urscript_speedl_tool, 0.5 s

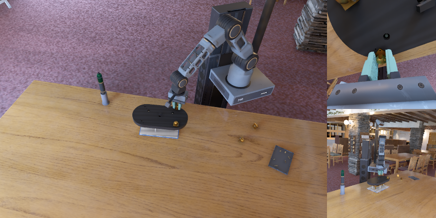R 90 952 912, 2 100 0, -92 2 39, 20. Base. Camera 1088, 1 73 68, 100 -1 0

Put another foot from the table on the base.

speedl(in_tool([-0.001, 0.000, 0.011, 0.00, 0.00, 0.00]), a=5)
rq_move(209)
set_base([0.000, 0.000, 0.000])
